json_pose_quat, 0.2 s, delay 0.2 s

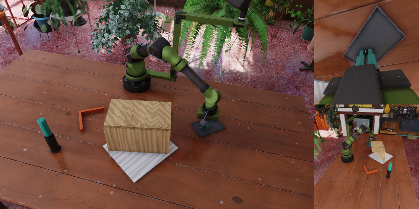R 242 443 16, -6 0 -100, 4 100 0, 11. Camera 1028 377 887, -70 -17 -70, -25 97 2
{"arm": {"position": [0.242, 0.443, 0.016], "rotation": [0.030, -0.018, -0.999, -0.001], "gripper": 0.011}}

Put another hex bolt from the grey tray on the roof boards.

{"arm": {"position": [0.241, 0.442, 0.015], "rotation": [0.030, -0.013, -0.999, 0.000], "gripper": 0.000}}
